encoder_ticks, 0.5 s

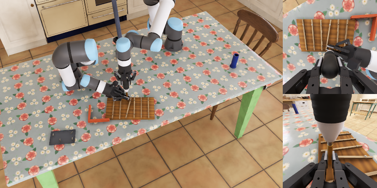R joints -12 47 155 241 32 136, 451 -159 815, 51 76 -40, 83 -56 -1, 10. L joints 44 28 79 109 91 20, 457 -152 952, 4 -2 -100, -42 -91 0, 35. Camera 1603 -565 2151, -62 28 -73, 42 91 -1
1908,2579,3807,4794,2410,3591,10,2554,2365,2943,3287,3084,2273,35

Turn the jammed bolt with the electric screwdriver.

1890,2500,3801,4559,2357,3412,0,2553,2366,2943,3289,3082,2272,25
